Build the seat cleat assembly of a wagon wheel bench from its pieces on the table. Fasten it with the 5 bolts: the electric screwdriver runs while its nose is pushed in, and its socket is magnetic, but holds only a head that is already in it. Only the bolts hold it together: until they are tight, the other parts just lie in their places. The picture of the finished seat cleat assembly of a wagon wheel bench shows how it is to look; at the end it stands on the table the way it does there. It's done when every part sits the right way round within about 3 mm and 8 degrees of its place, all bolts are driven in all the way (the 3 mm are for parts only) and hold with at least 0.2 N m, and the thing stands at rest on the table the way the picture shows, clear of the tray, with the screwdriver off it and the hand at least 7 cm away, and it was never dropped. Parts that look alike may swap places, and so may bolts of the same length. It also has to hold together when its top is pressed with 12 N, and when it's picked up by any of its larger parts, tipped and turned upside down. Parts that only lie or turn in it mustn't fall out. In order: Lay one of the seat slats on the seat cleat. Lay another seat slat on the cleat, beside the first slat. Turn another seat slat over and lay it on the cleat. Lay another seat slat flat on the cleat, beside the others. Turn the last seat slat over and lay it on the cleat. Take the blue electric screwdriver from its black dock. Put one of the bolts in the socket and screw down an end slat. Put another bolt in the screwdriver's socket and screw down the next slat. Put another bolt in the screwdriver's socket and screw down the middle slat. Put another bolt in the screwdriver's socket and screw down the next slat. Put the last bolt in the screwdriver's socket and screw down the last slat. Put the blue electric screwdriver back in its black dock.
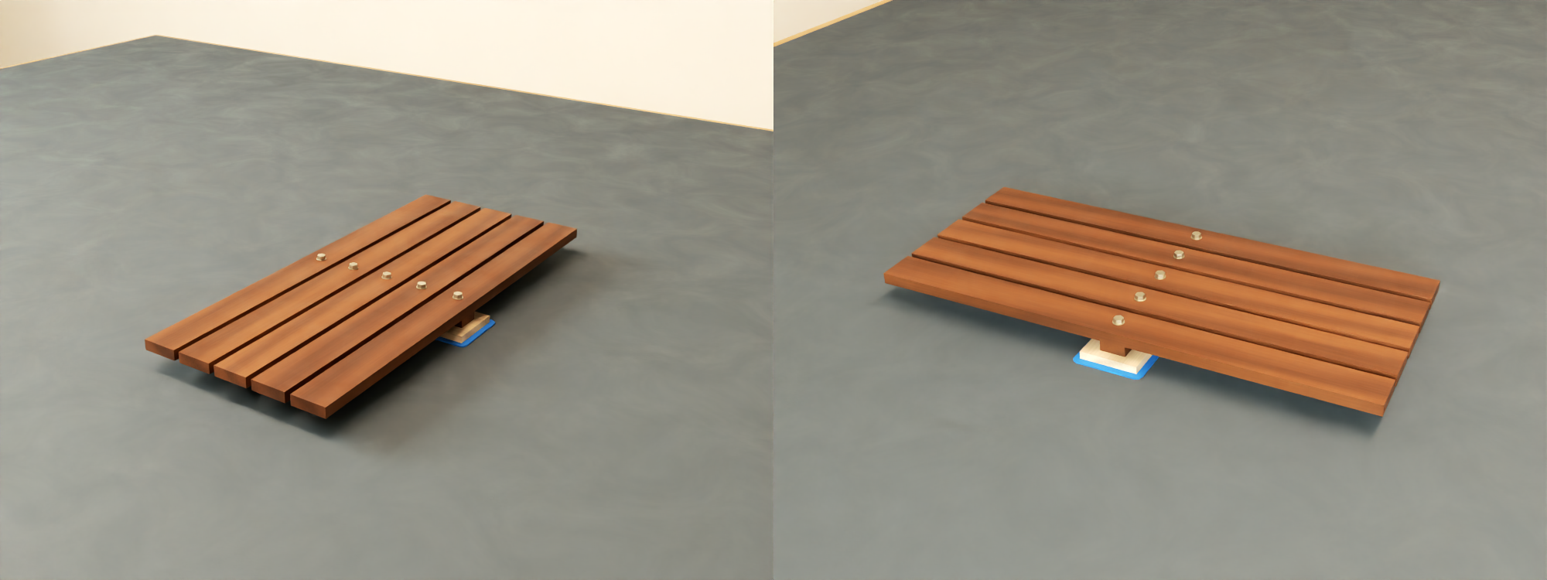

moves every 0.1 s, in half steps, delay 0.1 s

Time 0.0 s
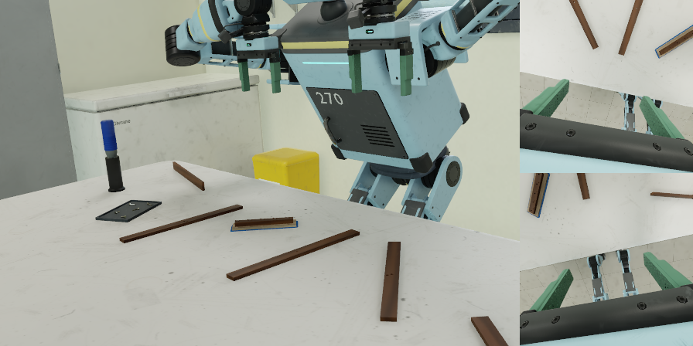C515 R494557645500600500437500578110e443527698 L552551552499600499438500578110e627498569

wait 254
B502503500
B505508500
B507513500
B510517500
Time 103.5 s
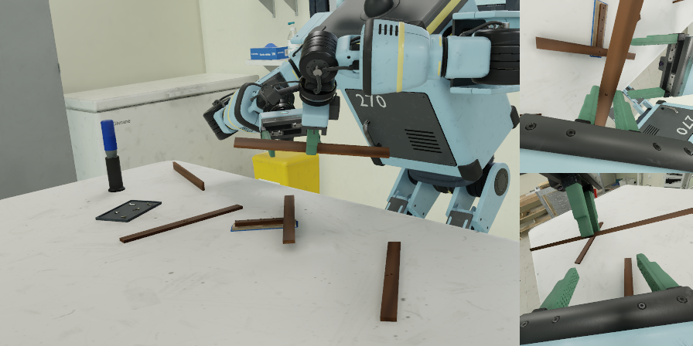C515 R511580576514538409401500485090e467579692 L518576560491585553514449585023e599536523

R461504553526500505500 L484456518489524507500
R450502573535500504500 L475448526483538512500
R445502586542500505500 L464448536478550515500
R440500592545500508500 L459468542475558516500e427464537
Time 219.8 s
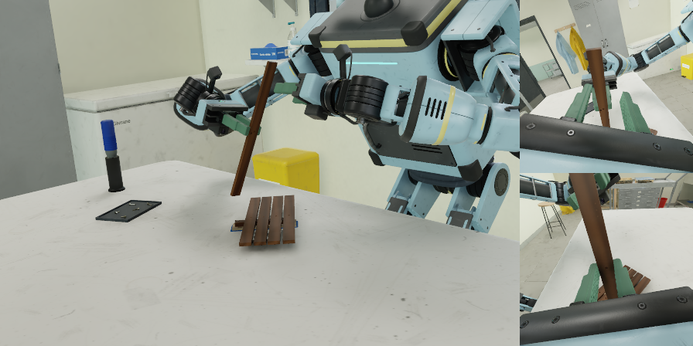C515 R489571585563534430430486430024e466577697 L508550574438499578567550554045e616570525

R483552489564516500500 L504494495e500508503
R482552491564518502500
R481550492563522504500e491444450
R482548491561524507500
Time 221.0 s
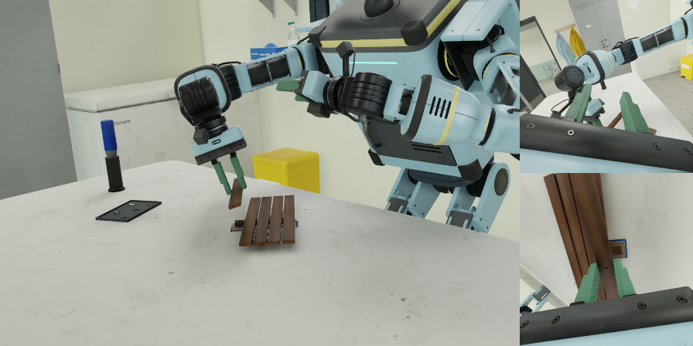C515 R477603580526596493403526500024e469552662 L509549573438499578568550554045e617571526

R497546498511508506500
R500540497 L500500500
R500530500
R502522501500500500500
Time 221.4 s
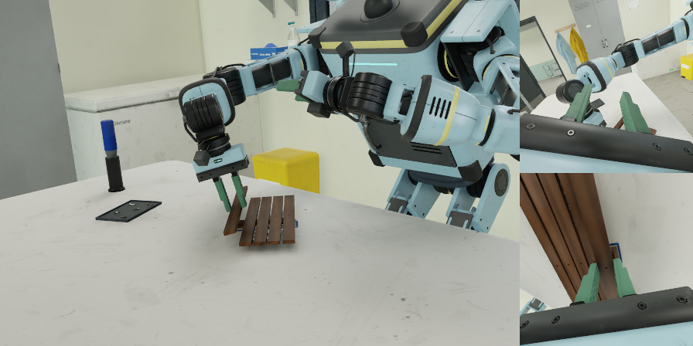C515 R476612579522598499403522506024e471554657 L509549573438499578568550554045e617571526

R502512501
hold
hold
hold
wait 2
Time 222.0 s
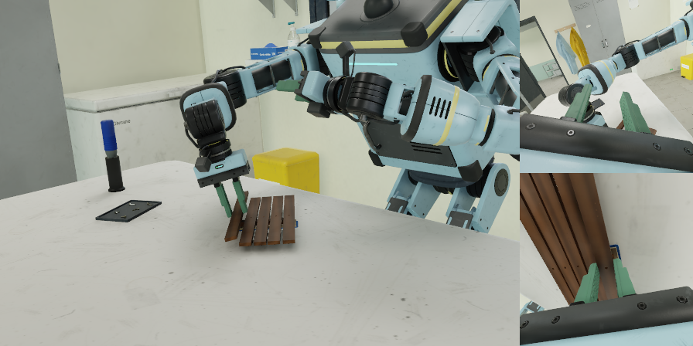C515 R477615580522598499403522506024e472556658 L509549573438499578568550554045e617571526

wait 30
R499504502
R498510503
R499512502
R500510500
R500508500
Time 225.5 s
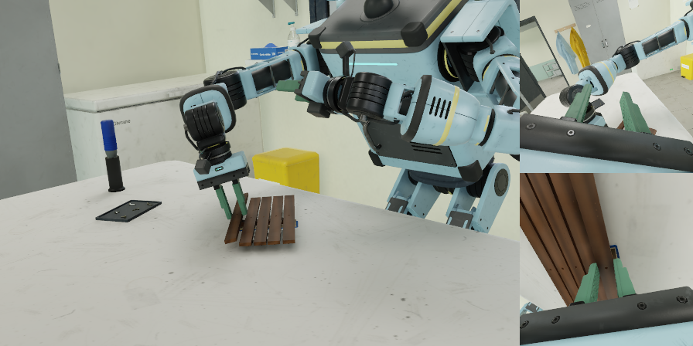C515 R476616580522598498403522506024e472557658 L509549573438499578568550554045e617571526

R500506500
R500506500
hold
R500502500
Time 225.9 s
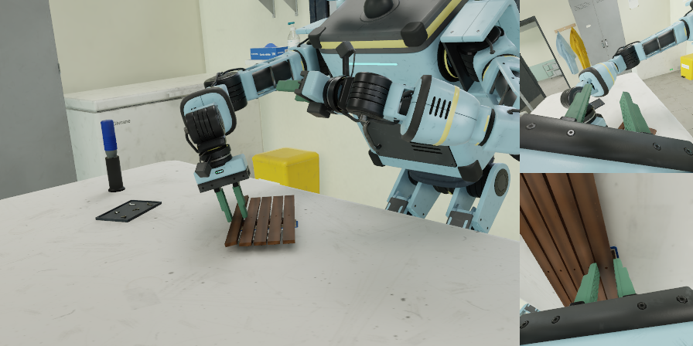C515 R477618580522598499403522506024e472557658 L509549573438499578568550554045e617571526

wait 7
R500500500500500500515
R500500500500500500506
hold
hold
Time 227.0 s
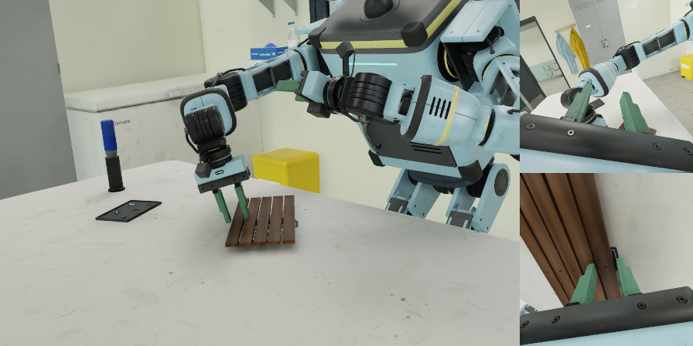C515 R477618580522598498403522506038e472557658 L509549573438499578568550554045e617571526

hold
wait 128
L500500500500500500525
R500494500 L497502500499500494500
R500486500 L493504502499498489500
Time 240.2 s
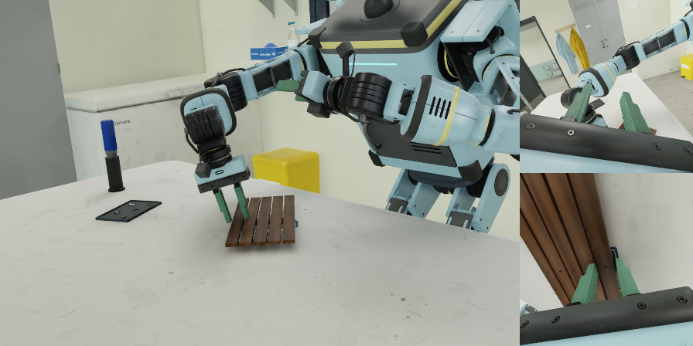C515 R477618580522598498403522506030e472557658 L509549573438499578568550554047e617571526

R500472503 L485506503497498475500
R499460507500500500519 L476512504495496461500
R497450520 L469516504494492449500
R495446539 L466520504492490443500
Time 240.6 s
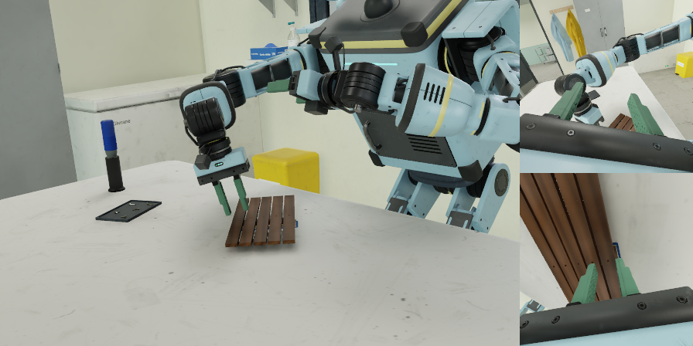C515 R477612580522598498403522506032e471555659 L506550574438512577575538554070e614565524

R492446562e467472561 L465520503491486437500e449412493
R486452578 L462520503489482433500
R483458589 L463518501488478434500
R486464596 L466522501488474437500
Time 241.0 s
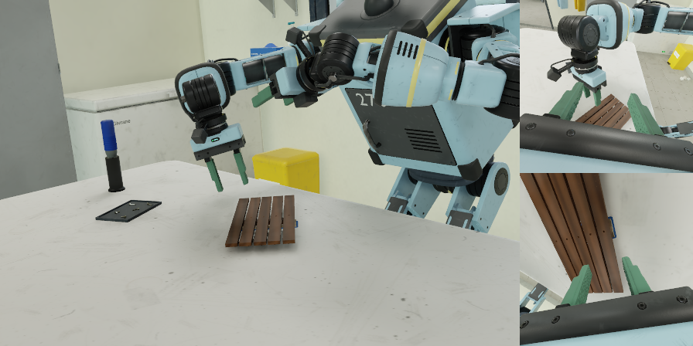C515 R475601592521598498403521506049e464550671 L498554575443543570579506561070e603547522

R487462594e475480590 L467516500487470442500
R488462590 L467514500485466442500
R486464591 L466514498481462444500e425422543
R484464594e493484589 L464514500480462448500
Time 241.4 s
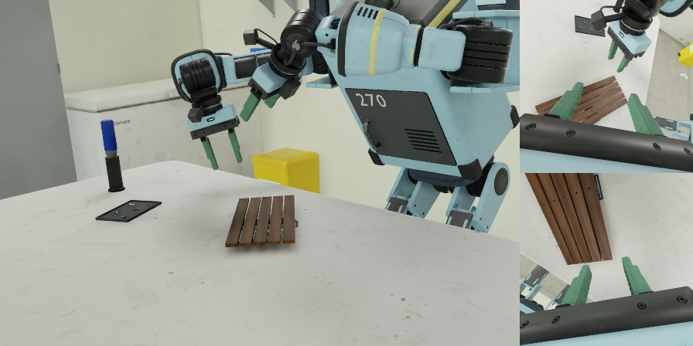C515 R472593612521598498403522506049e459546691 L491558575456572554561480576070e588532527

R483464596 L464516500479460453500e422436560
R484464597 L466524498476456450500
R485456587 L464504497472454458500
R489468575 L470514499471456462500
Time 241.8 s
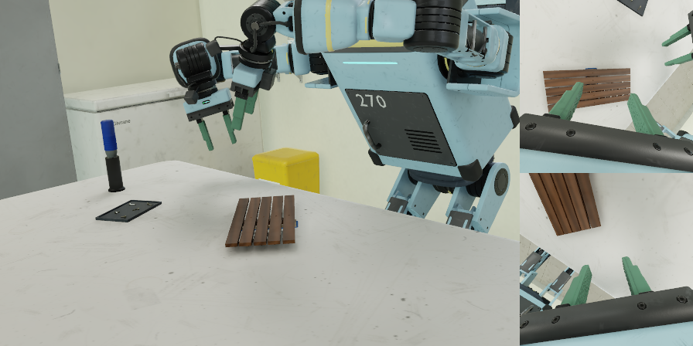C515 R468585633521598498403522506049e458543711 L483562574475592530527477594070e571519540

R493480553 L472510496472460468500
R496488535 L474508497475464473500
R496494518 L483504499482474481500
L490502500489484489500
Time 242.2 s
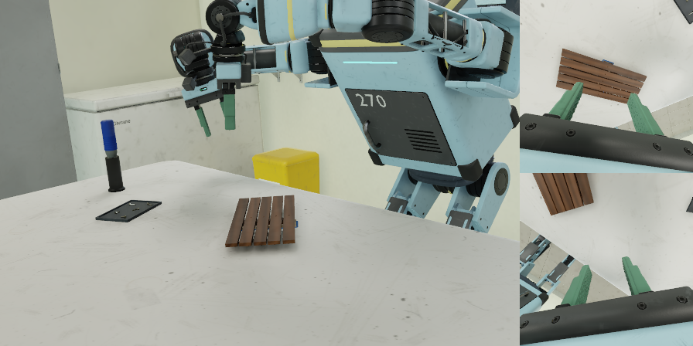C515 R466580644522598498403522506049e460542722 L478564574492599508497492600070e556514558

L496500499494492495500
R501500498
hold
hold
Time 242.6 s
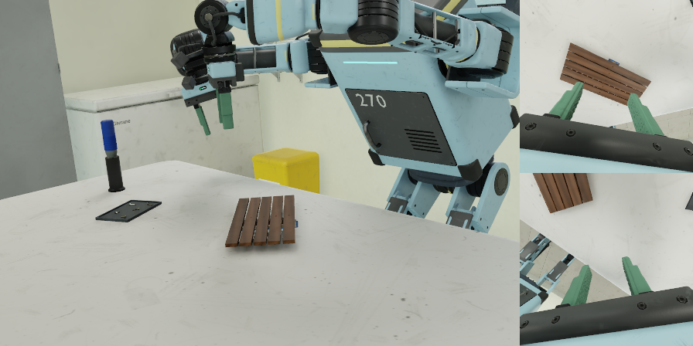C515 R466580646522598498403522506049e460542723 L476564574500600500485500599070e552515563

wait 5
B500498500
B500496500
B500493500
B500491500
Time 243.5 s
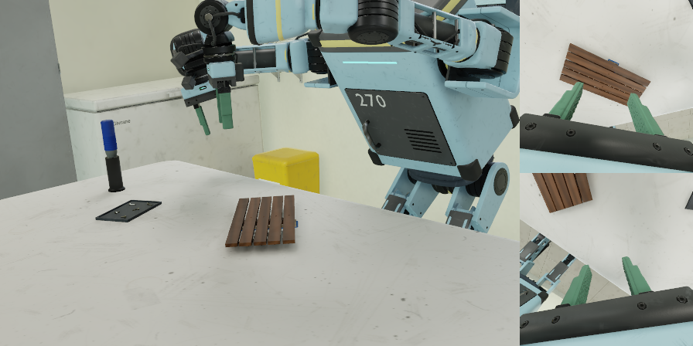C515 R466580646522598498403522506049e460542723 L475564574499600500485500599070e551515564

B500489500
B500487500
B500484500
B500481500
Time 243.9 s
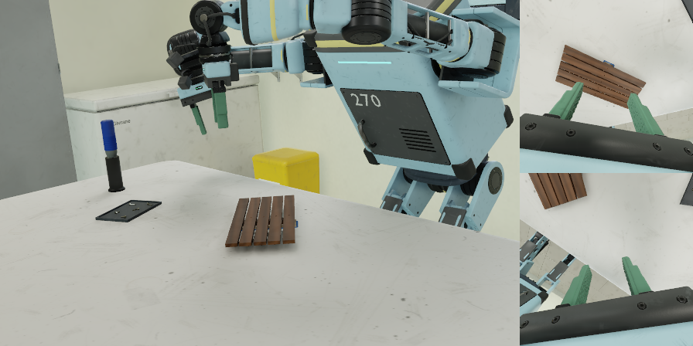C515 R463580650522598498403522506049e457542727 L472564578499600500485500599070e549515567

B500479500
B500478500
B500476500
B500474500
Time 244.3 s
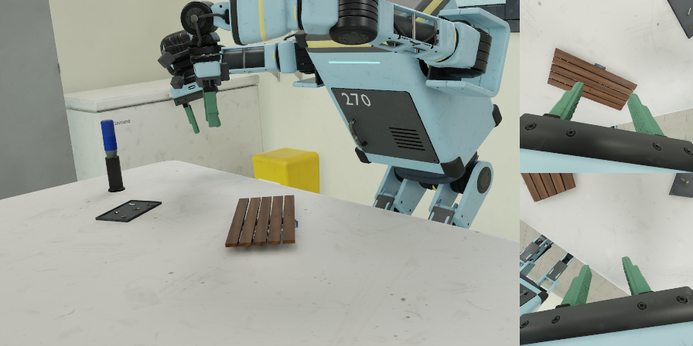C515 R458580656522598498403522506049e452542734 L467564584499600500485500599070e543515574

B500471500
B499470500
B499468500
L500500500 B500467500
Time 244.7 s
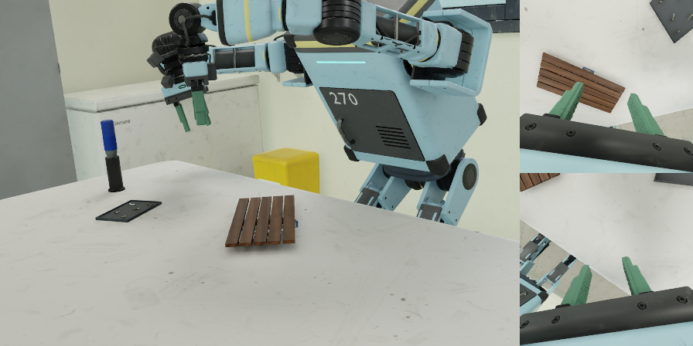C515 R450580666522598498403522506049e444542743 L459564594499600500485500599070e536515584

B500466500
B500464500
B500463500
B500462500
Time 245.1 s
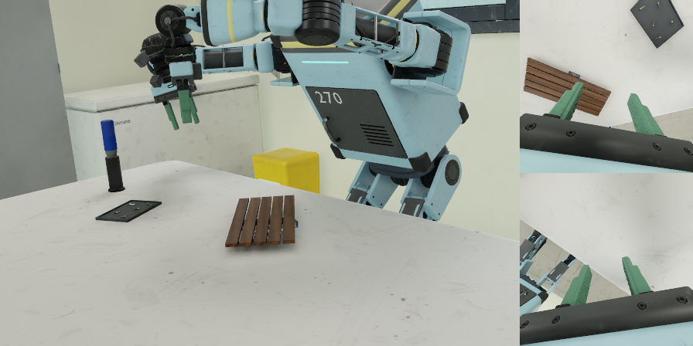C515 R441580677522598498403522506049e435542754 L450564605499600500485500599070e527515595

B499461500
B499461500
B500460500
L500500500 B500459499
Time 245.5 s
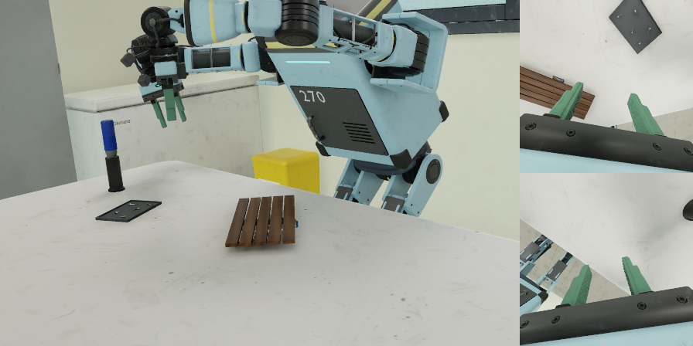C515 R432580689522598498403522506049e425542768 L441564617499600500485500599070e516515608

B500459499
B500460500
B500459500
B500459500
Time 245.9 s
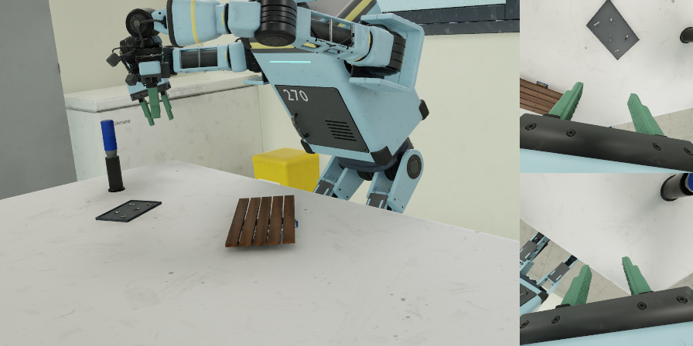C515 R419580705522598498403522506049e414542781 L429564633499600500486500599070e505515622

B499459500
B499460500
B500460500
B500461500
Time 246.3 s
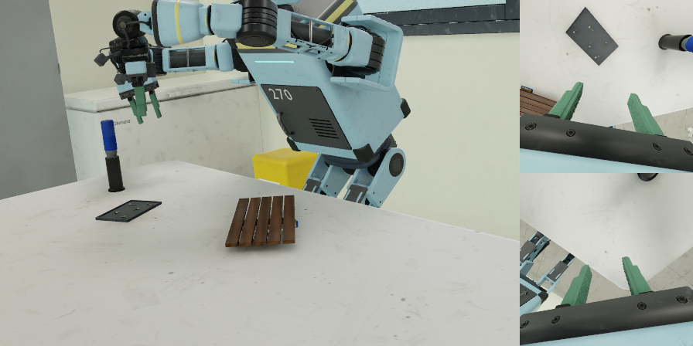C515 R409580718522598498403522506049e403542795 L418564646499600500486500599070e494515636

B500462500
B500464500
B500464500
B500466500
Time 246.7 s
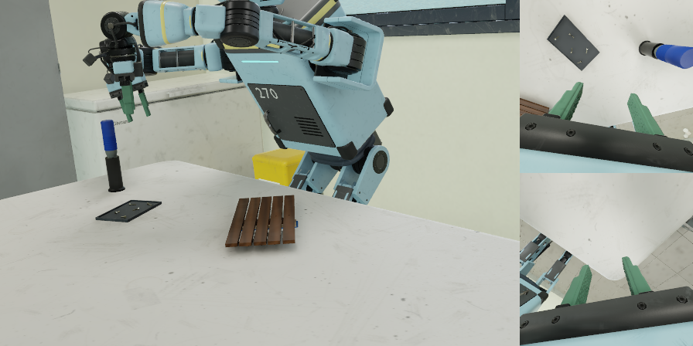C515 R399580731522598498403522506049e393542808 L408564659499600500486500599070e484515649

B500467500
B499469500
B499470500
B500472500
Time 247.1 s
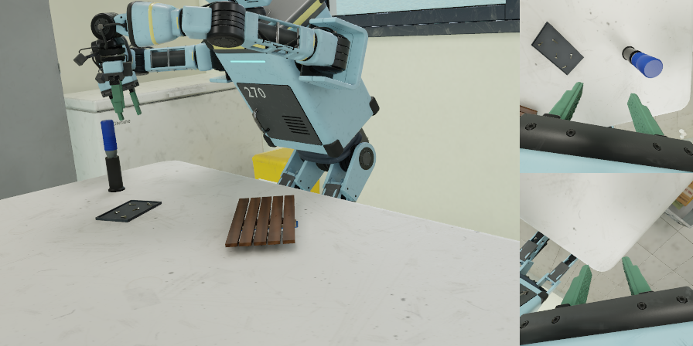C515 R390580742522598498403522506049e384542819 L399564670499600500486500599070e475515660

B500474500
B500476500
B500477500
B500480500
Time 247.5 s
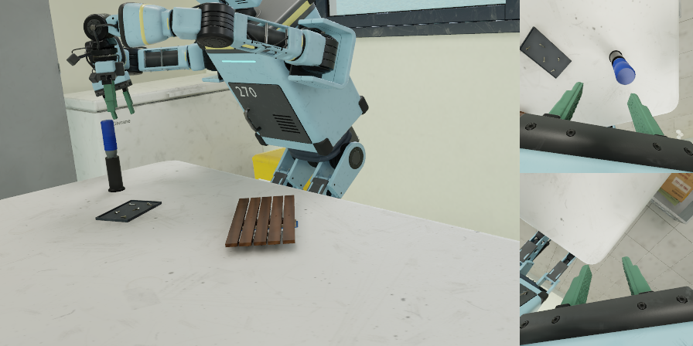C515 R383580751522598498403522506049e377542828 L392564679499600500486500599070e468515669

B500482500
B500484500
B500486500
B500489500
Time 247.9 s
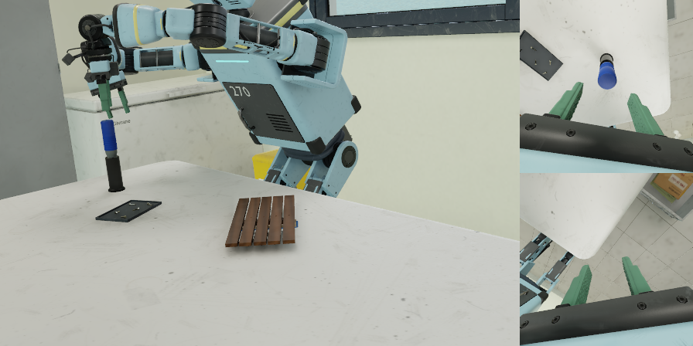C515 R378580757522598498403522506049e372542834 L387564685499600500486500599070e463515675

B500491500
B500494500
B500496500
hold
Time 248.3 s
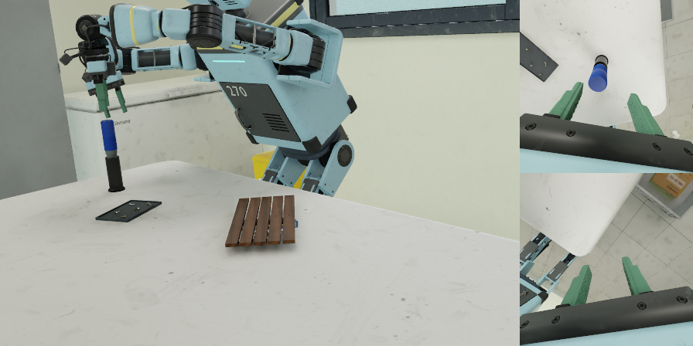C515 R375580760522598498403522506049e370542837 L385564688499600500486500599070e461515678

hold
hold
hold
hold
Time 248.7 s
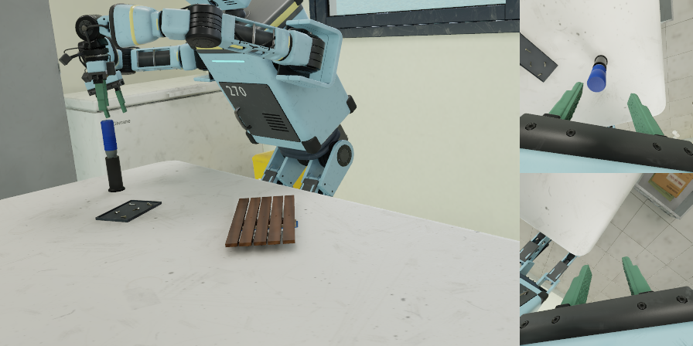C515 R375580761522598498403522506049e369542838 L384564689499600500486500599070e461515678

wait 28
L501502498
L501508496
L505516491
L508528486
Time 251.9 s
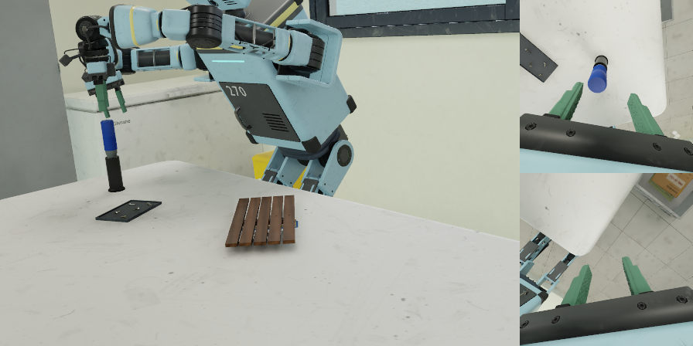C515 R375580761522598498403522506049e369542838 L384565688499600500486500599070e461515678

L509540482
L507550485
L505556491
L504560498
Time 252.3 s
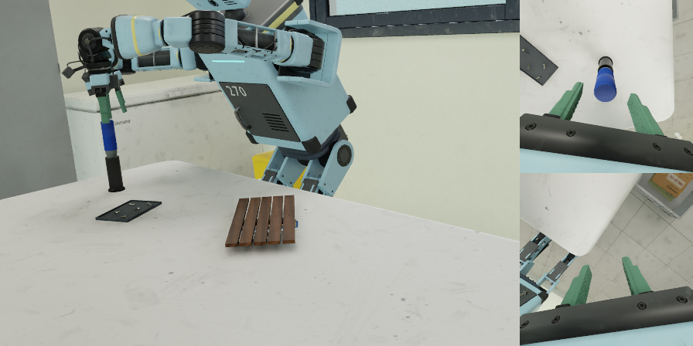C515 R375580761522598498403522506049e369542838 L386574685499600500486500599070e462519673

L503562500e499522492
L498554499
L497540500
L500526500
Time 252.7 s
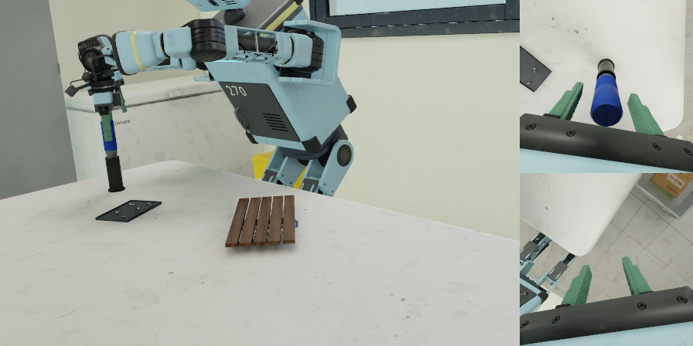C515 R375580761522598498403522506049e369541838 L386586685499600500486500599070e462524672

L500512500
hold
hold
L500500500499500502460
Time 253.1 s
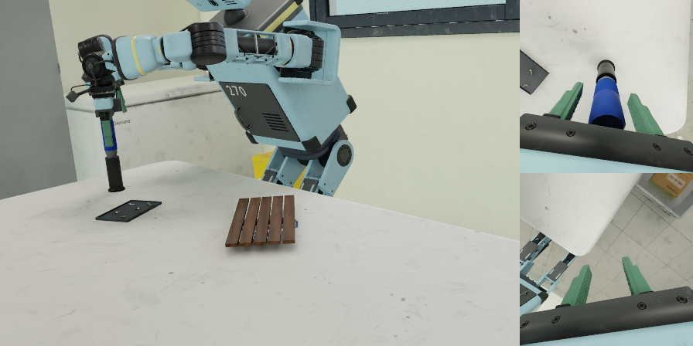C515 R375580761522598498403522506049e369541838 L386589685499600500486500599070e462526671

L500500500499500502460
L501498498500500500460
L500498500500500500460
L500500500500500500463
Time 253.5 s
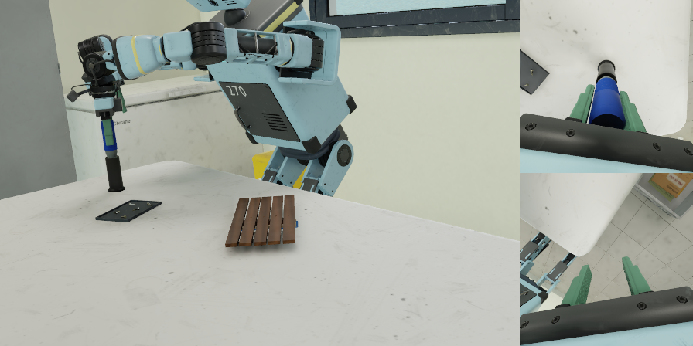C515 R375580761522598498403522506049e369541838 L386589685499600500486500599036e462526671

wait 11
L500496500
L500490500
L500470500
L501448498
L501426498
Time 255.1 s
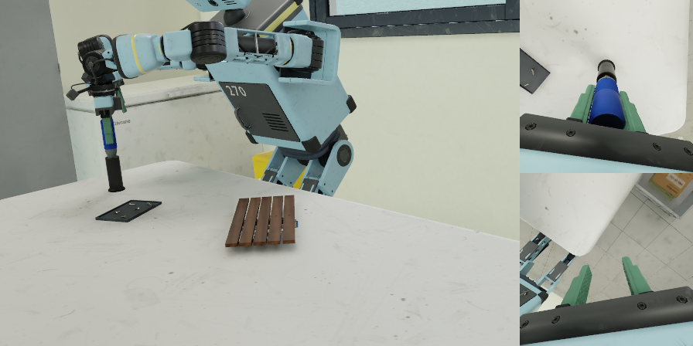C515 R375580761522598498403522506049e369541838 L386587685499600500486500599036e462525671

L501416498e503458512
L500408500
L502408501
L502420501
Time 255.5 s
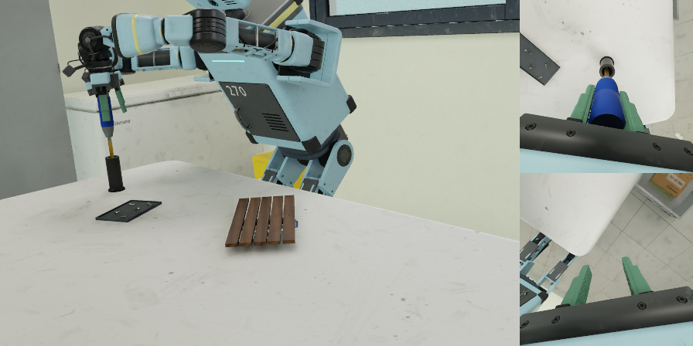C515 R375580761522598498403522506049e369541838 L387572684499600500486500599036e463517673

L502442501
L499470502
L500488500
L500496500
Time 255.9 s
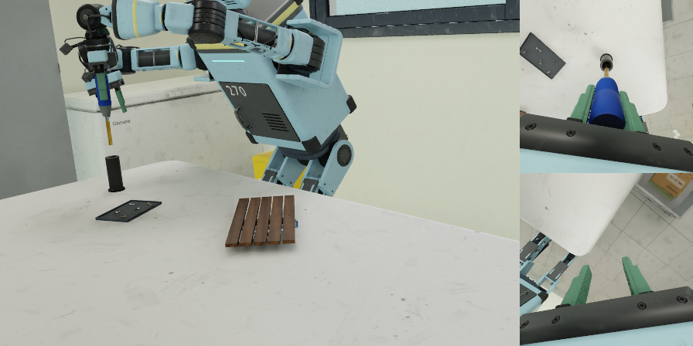C515 R375580761522598498403522506049e369541838 L387557685499600500486500599036e463512676

hold
hold
hold
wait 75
B500502500
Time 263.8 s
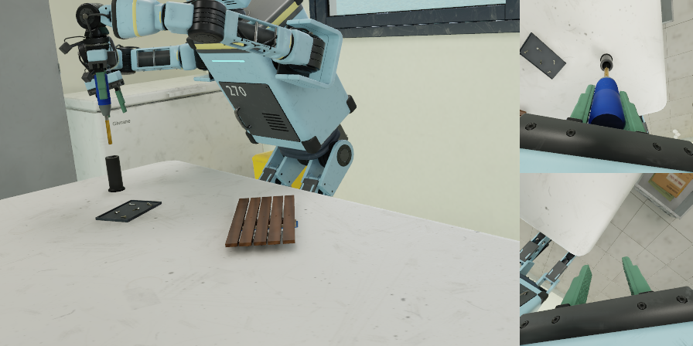C515 R375580761522598498403522506049e369541838 L387557685499600500486500599036e463512676

B501506500
B501509500
B502512500
B502516500
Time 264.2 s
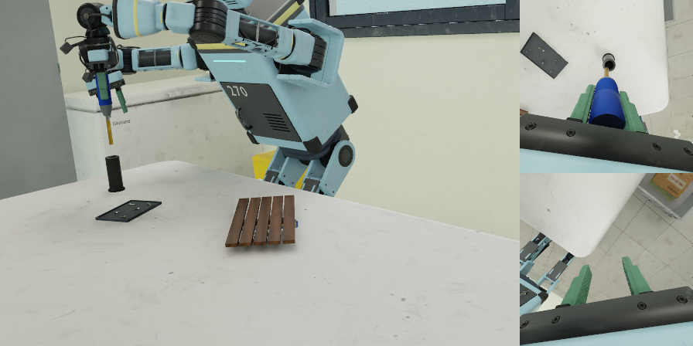C515 R376580759522598498403522506049e371541836 L388557682499600500486500599036e464512674

B502519500
B502522500
B503525500
B504528500
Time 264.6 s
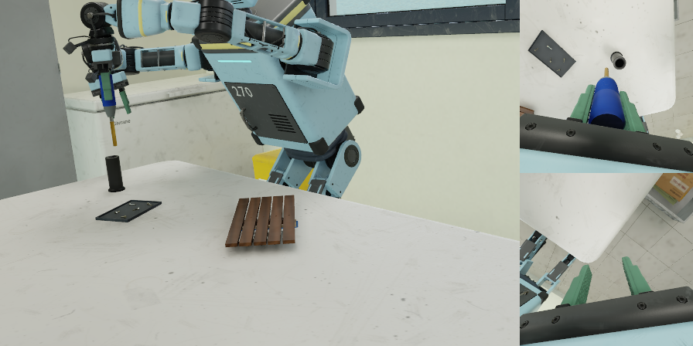C515 R381580751522598498403522506049e375541829 L393557675499600500486500599036e468512668

B504529500
B504531500
B504534500
B504536500
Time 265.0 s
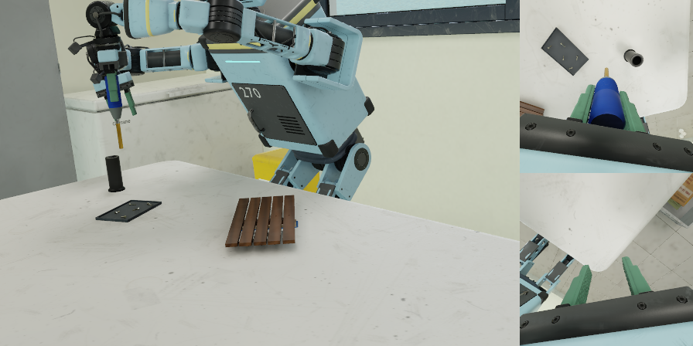C515 R388580740522598498403522506049e381541818 L399557664499600500486500599036e475512657

B505537501
B505538501
B505539500
B505540500
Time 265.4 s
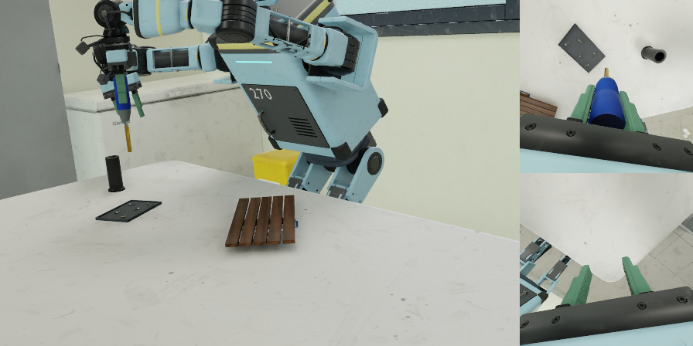C515 R396580726522598498403522506049e389541805 L408557650499600500485500599036e483512643

B505539500
B505540500
B505539500
B505538500
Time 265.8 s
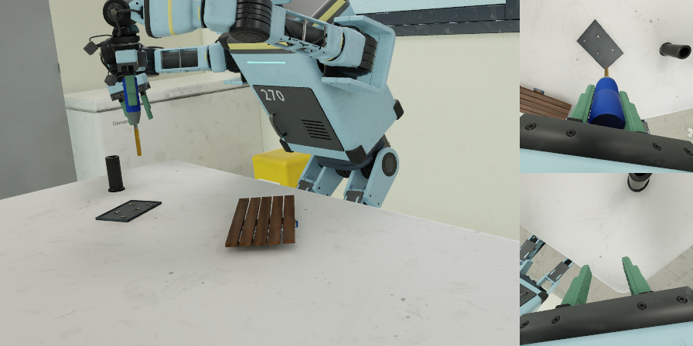C515 R405580711522598498403522506049e399541790 L417557635499600500485500599036e492512629

B504537500
B504537500
B504535500
B504533500
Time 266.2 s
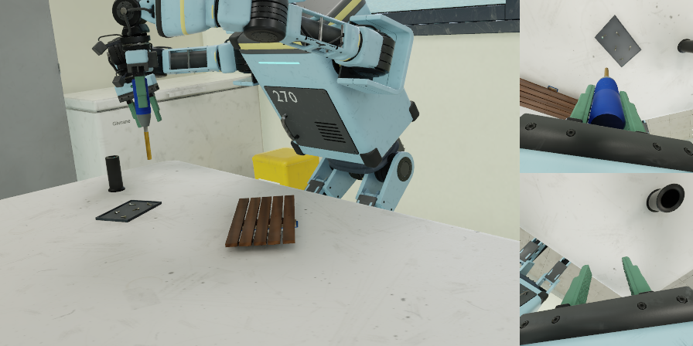C515 R414580698522598498403522506049e407541776 L426557622499600500485500599036e501512615

B504530501
B504528500
B504526500
B503523500
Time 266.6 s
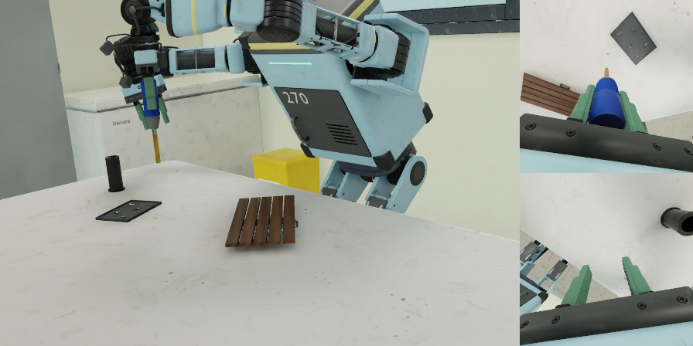C515 R421580687522598498403522506049e414541765 L432557610499600500485500599036e508512603

B502520500
B502517500
B502514500
B501510500
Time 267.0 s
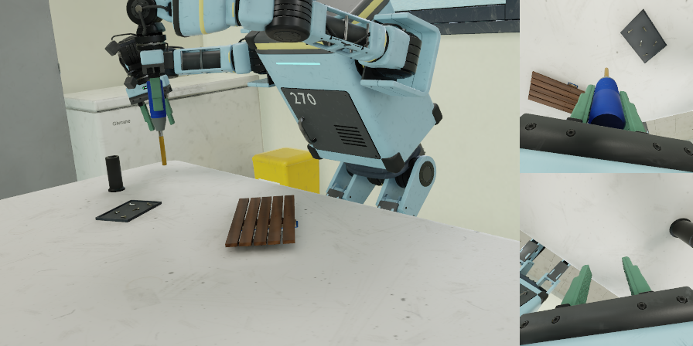C515 R425580679522598498403522506049e419541757 L437557603499600500485500599036e513512596

B501507500
hold
hold
hold
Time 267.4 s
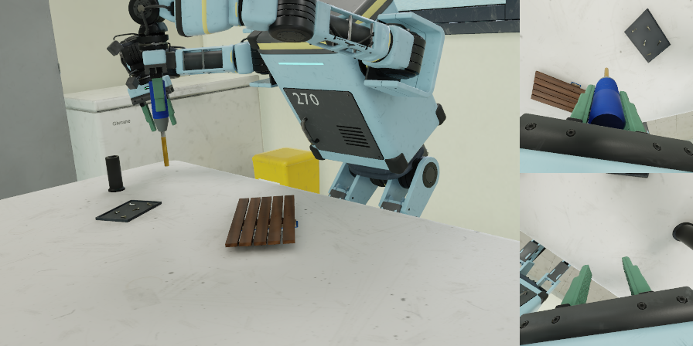C515 R426580677522598499403522506049e421541754 L438557601499600500485500599036e514512593

hold
hold
hold
hold
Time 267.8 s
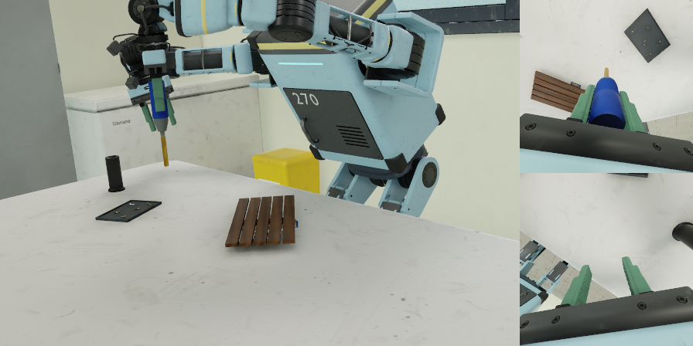C515 R426580677522598498403522506049e420541754 L438557601499600500485500599036e514512593

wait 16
R500500500500500500540
R498504496500500500540
R494508488500500503540
R490516471500500503533
